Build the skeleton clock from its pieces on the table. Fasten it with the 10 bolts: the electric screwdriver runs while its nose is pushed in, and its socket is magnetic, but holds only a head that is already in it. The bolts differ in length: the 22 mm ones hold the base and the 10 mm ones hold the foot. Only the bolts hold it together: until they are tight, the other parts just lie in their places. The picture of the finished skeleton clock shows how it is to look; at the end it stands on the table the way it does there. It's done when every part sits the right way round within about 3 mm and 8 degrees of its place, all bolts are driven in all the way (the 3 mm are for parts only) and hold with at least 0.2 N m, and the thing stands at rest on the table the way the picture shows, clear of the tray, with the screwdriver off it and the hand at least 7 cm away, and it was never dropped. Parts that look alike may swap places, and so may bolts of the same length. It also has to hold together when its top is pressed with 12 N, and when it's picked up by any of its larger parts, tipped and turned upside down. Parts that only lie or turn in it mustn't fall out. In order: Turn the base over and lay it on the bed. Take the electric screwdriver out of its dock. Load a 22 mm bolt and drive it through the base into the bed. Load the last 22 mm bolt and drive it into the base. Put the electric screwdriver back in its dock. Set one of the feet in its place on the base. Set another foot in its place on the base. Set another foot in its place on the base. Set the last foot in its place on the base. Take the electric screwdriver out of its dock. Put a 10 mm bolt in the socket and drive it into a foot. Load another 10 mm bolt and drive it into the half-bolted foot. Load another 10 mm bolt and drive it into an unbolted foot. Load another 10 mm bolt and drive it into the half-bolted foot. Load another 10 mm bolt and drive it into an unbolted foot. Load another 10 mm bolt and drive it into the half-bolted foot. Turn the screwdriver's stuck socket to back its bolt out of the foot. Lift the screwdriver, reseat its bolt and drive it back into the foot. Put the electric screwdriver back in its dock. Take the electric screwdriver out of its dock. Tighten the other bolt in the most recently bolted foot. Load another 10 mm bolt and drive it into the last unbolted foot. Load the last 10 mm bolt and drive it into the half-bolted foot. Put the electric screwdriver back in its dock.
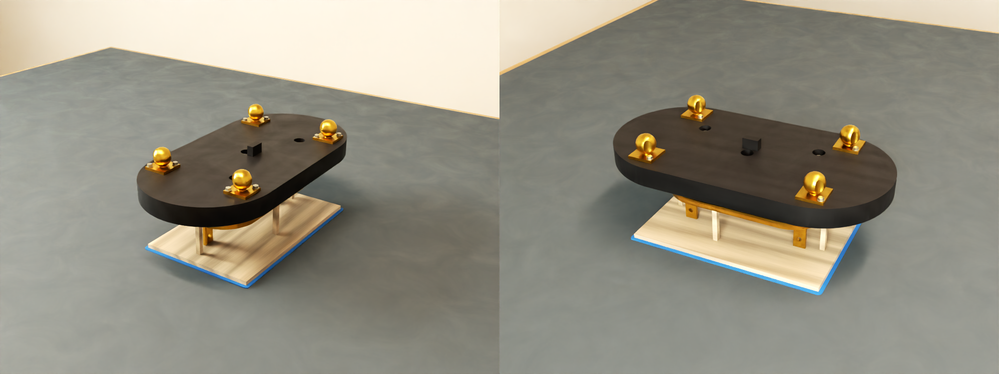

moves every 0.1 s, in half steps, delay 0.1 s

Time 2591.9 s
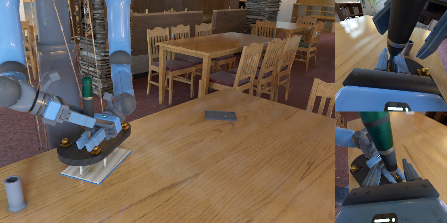C523 R447589455580547537545493411061e371571507 L443606446455524414412506547023e454572572

L493502505500532498500
L493502507500532498500
L493500507502532498500
L495498507502532498500
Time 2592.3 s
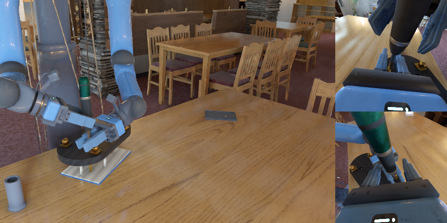C523 R447589455580546537545493411061e371571507 L441606447437525427426508567023e458570564

L493500507502532498500
L495502509502532498500
L495502509501532496500
L495500509501532496500
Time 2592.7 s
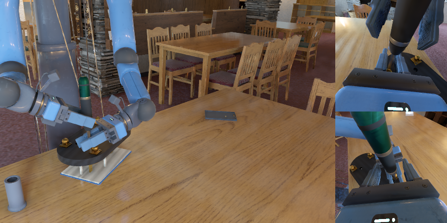C523 R447589455580547537545493411061e371571507 L440606448421526444444508583023e463566553

L495498507500526498500
L499498504500514500500
hold
hold
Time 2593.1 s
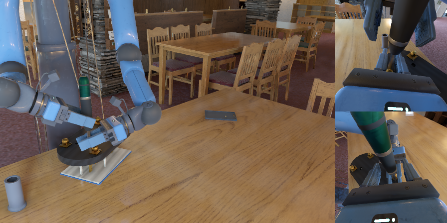C523 R447589455580547537545493411061e371571507 L439606450413528459460509591023e466560544

hold
hold
hold
hold
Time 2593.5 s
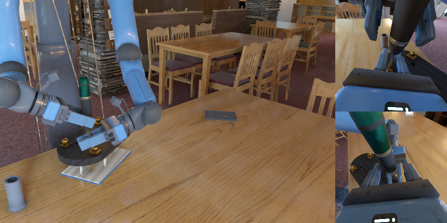C523 R447589455580547537545493411061e371571507 L439606450413528459460509591023e466560543

hold
hold
hold
hold
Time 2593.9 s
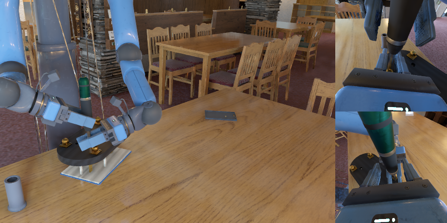C523 R447589455580547537545493411061e371571507 L439606450413528459460509591023e466560543

hold
hold
hold
hold
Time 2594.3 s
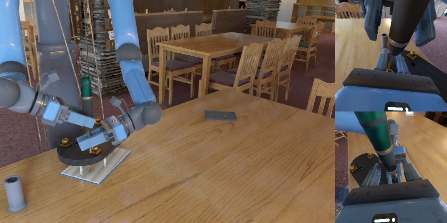C523 R447589455580547537545493411061e371571507 L439606450413528459460509591023e466560543

hold
hold
hold
hold
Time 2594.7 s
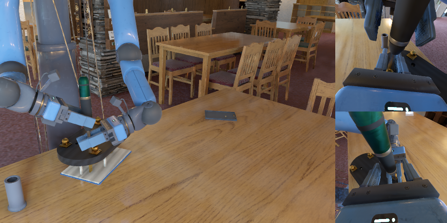C523 R447589455580547537545493411061e371571507 L439606450413528459460509591023e466560543

hold
hold
hold
hold
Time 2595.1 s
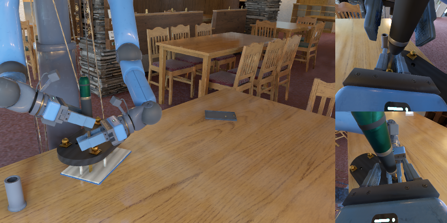C523 R447589455580547537545493411061e371571507 L439606450413528459460509591023e466560543

hold
hold
hold
hold
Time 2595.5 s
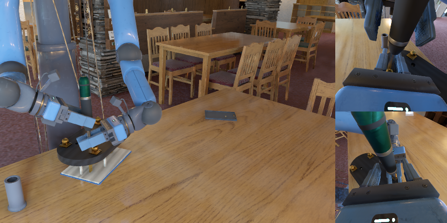C523 R447589455580547537545493411061e371571507 L439606450413528459460509591023e466560543

hold
hold
hold
hold
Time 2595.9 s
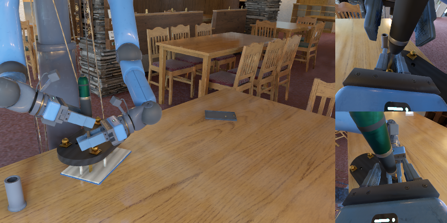C523 R447589455580547537545493411061e371571507 L439606450413528459460509591023e466560543

hold
hold
hold
hold
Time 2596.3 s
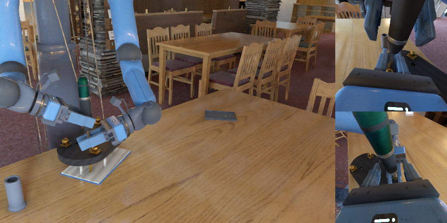C523 R447589455580547537545493411061e371571507 L439606450413528459460509591023e466560543

hold
hold
hold
hold
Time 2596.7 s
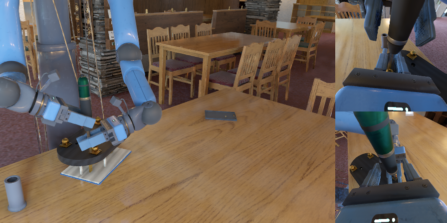C523 R447589455580547537545493411061e371571507 L439606450413528459460509591023e466560543

hold
hold
hold
hold
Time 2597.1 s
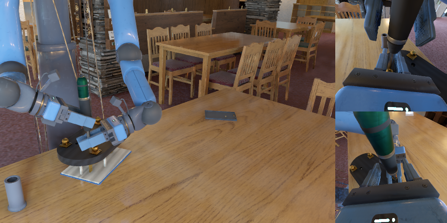C523 R447589455580547537545493411061e371571507 L439606450413528459460509591023e466560543

hold
hold
hold
hold
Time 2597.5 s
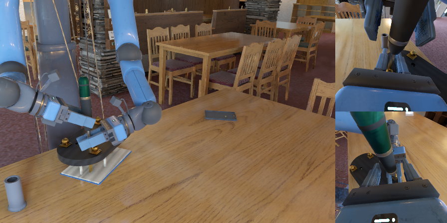C523 R447589455580547537545493411061e371571507 L439606450413528459460509591023e466560543

hold
hold
hold
hold
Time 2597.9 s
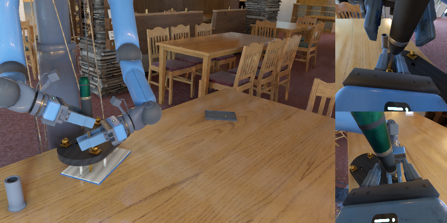C523 R447589455580547537545493411061e371571507 L439606450413528459460509591023e466560543

hold
hold
hold
hold
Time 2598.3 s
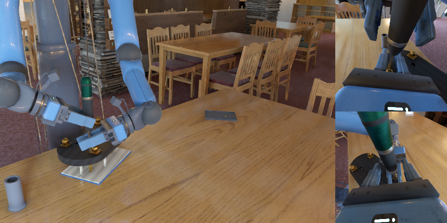C523 R447589455580547537545493411061e371571507 L439606450413528459460509591023e466560543

hold
hold
hold
hold
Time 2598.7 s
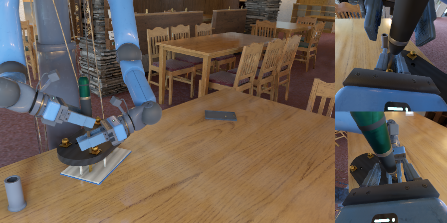C523 R447589455580547537545493411061e371571507 L439606450413528459460509591023e466560543

hold
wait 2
L500500500500500500503
hold
L498498500
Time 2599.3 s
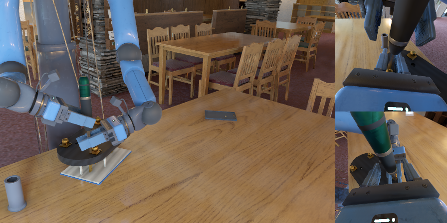C523 R447589455580547537545493411061e371571507 L439606450413528459460509591023e466560543

L498498502500500500477
hold
hold
hold
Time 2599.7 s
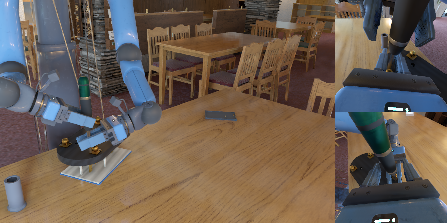C523 R447589455580547537545493411061e371571507 L439606450413528459460509591016e466560544

hold
hold
hold
L500500500500492500500
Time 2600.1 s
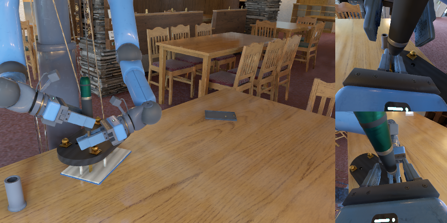C523 R447589455580546537545493411061e371571507 L439606450413528459460509591014e466560544

L502500498502484500500
L501500496500482500500
L501498496500482502500
L503498495500480502500
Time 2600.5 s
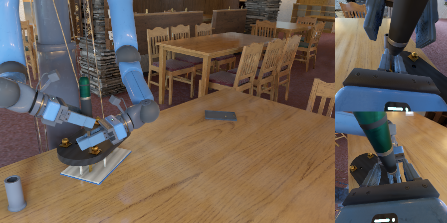C523 R447589455580546537545493411061e371571507 L439606449417528452452509587014e464563549

L503498495500480500500
L504498497500480500500
L504498497500480500500
L504498497500482500500
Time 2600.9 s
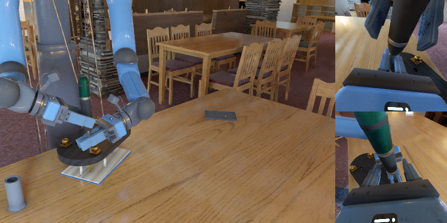C523 R447589455580546537545493411061e371571507 L440606448425528440439509579014e461567556

L504500497500482500500
L506500497500480500500
L506498497500480500500
L506498499500482500500
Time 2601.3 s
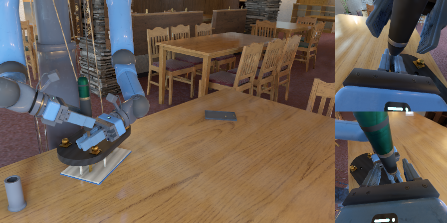C523 R447589455580546537545493411061e371571507 L441606447435528429429509569014e458570563

L506498499500482500500
L506500499500480502500
L506500499500480500500
L506500499500480500500
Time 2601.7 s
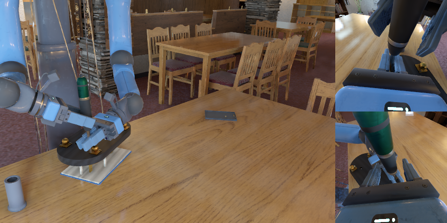C523 R447589455580546537545493411061e371571507 L442606446446527421419508558014e456572568

L508500499500480500500
L508500499500482500500
L508500499500482502500
hold
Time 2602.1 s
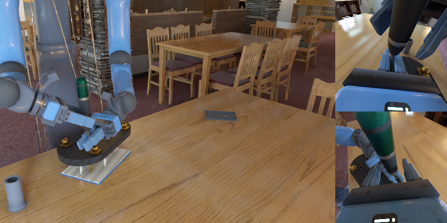C523 R447589455580546537545493411061e371571507 L442606446458527414412508546014e454573573

L504500501500496500500
hold
hold
hold
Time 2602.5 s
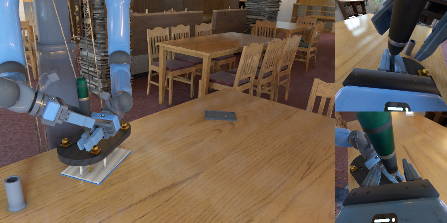C523 R447589455580546537545493411061e371571507 L443606445462527412409508541014e453573574

hold
hold
hold
hold
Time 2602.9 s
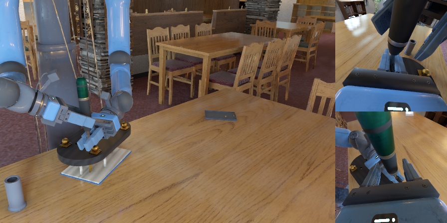C523 R447589455580546537545493411061e371571507 L443606445462527411409508541014e453573574

R500498500 L502500502500500500515
R500498500502500500500 L502500502500500500509
R500498498504500497500
hold
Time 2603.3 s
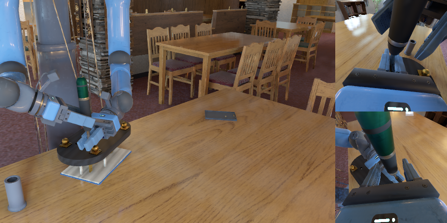C523 R447589455580546537545493411061e371571507 L443606445462527411409508541019e453573574

R498500498502500498500 L498502500502508500500
R498500498504500497500 L492502501502522498500
R498498498504500497500 L492500503502530498500
L492500503504532497500
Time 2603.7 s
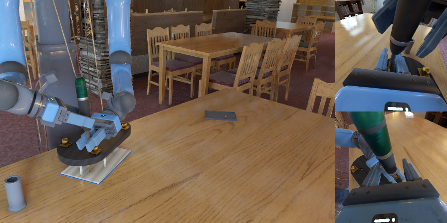C523 R447589454581544538545494411061e371571506 L443606446456528415413508548023e454572572

L492500503504532497500
R500500502 L493500507502532500500
L493500509502532500500
L493500509504532497500
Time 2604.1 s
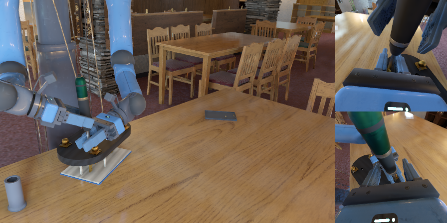C523 R447588454582543539545495411061e371571506 L441606447437530428427509567023e458570564

L493502507504532497500
L495502505502532498500
L495500507502532498500
L493500509504532497500
